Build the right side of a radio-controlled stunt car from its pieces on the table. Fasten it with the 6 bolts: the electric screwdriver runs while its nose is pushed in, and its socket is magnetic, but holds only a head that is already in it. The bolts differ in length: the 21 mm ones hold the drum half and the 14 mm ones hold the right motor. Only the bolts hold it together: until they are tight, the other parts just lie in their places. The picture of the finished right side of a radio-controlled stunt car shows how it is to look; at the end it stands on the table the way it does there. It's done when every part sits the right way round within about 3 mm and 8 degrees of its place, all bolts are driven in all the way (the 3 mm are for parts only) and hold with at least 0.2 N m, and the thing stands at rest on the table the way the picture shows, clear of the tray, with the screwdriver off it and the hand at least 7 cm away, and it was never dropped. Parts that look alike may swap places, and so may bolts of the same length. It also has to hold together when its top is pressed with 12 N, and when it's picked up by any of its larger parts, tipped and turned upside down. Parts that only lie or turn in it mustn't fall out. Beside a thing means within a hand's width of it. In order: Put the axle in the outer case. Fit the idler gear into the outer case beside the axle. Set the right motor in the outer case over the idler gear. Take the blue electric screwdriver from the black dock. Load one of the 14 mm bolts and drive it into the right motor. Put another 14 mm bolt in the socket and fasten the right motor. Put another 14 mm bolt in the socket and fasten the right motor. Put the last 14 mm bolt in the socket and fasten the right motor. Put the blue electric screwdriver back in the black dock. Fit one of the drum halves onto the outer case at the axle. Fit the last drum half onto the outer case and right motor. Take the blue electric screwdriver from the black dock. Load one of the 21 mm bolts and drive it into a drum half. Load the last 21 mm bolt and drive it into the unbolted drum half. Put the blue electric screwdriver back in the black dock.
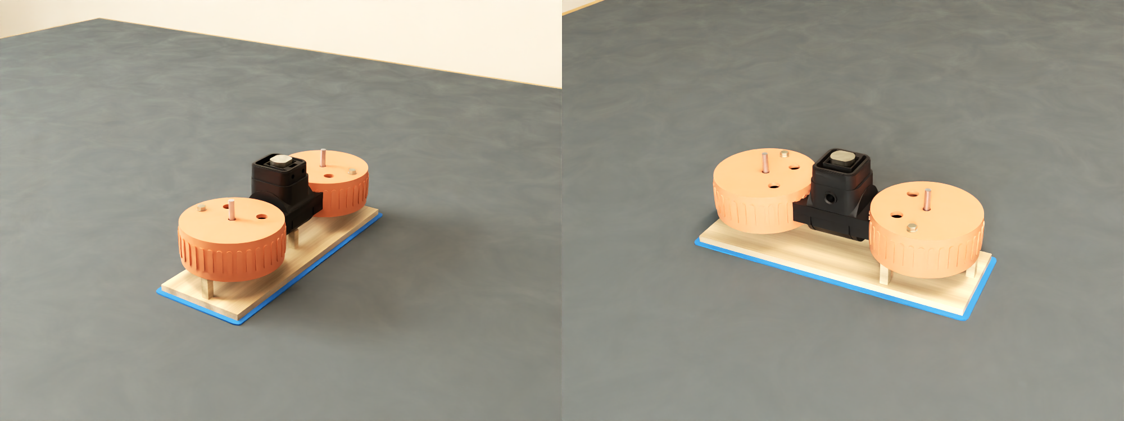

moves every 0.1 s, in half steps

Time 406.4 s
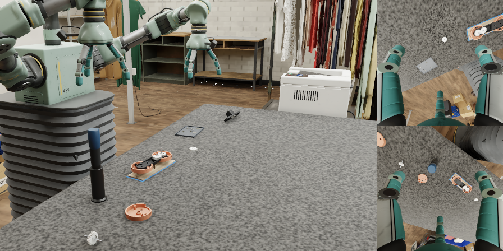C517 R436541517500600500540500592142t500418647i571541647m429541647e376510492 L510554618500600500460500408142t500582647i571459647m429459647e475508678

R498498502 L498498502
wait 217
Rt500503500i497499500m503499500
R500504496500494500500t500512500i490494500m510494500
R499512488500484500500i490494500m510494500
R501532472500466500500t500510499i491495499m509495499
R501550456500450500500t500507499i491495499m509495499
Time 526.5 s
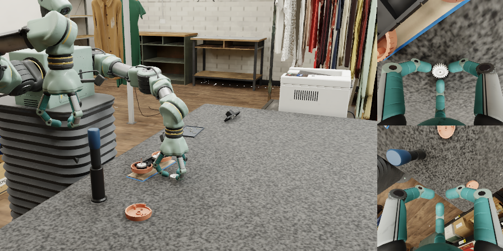C517 R423567480500600500477500403025t500479633i518510633m482510632e354523484 L488633546500600500553500585036t500525633i523487632m477487632e462560611

Li496502500m504502500
Lt500498500i496502500m504502500
Lt500498500i496502500m504502500
Lt500503500i501500500m504502500
Lt500500499i498501499m502501499
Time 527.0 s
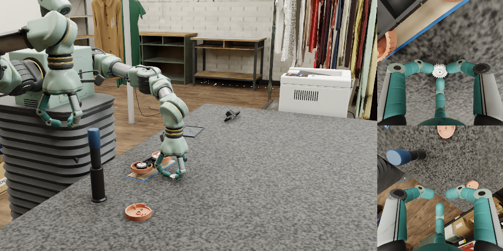C517 R423567480500600500477500403025t500479633i518510633m482510632e354523484 L488633546500600500553500585027t500521633i519489633m481489633e462561610

Lt500498498i495503497m504502497
hold
Lt500497499m504502498
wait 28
L496496504
L496488504
L496474504
L496456504t500497498i495503497m504503498
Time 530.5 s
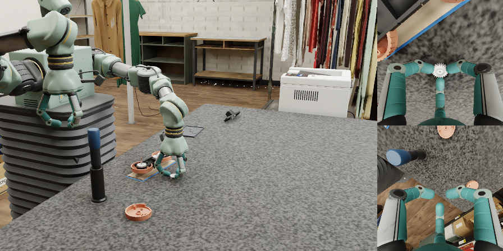C517 R423567480500600500477500403025t500479633i518510633m482510632e354523484 L488633546500600500553500585026t500521632i519489632m482489632e462560611

L495438507t500496498i494504497m505503498
L487426512500498500500m505504497
L470422518500496500500
L447426528500492500500
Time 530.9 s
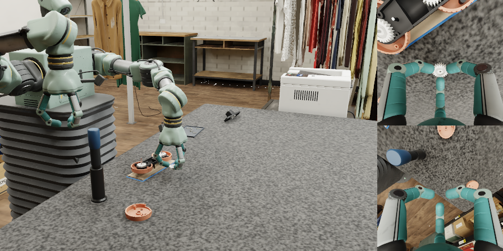C517 R423567480500600500477500403025t500479633i518510633m482510632e354523484 L487623547500600500552500585026t500521633i518490632m482490633e465553614

L420436541500488500500t500495497
L403448549500484502500
L397460554500484502500
L405478549500484502500
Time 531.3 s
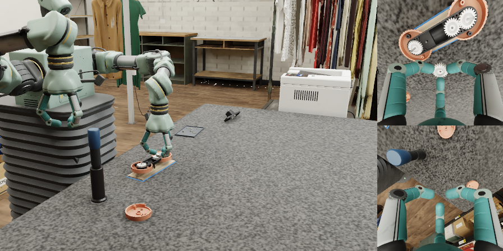C517 R423567480500600500477500403025t500479633i518510633m482510632e354523484 L474614552500600500546500589026t500521632i518490632m482490633e471545623

L420498541502488502500
L443518531502490502500
L464534520
L481538512
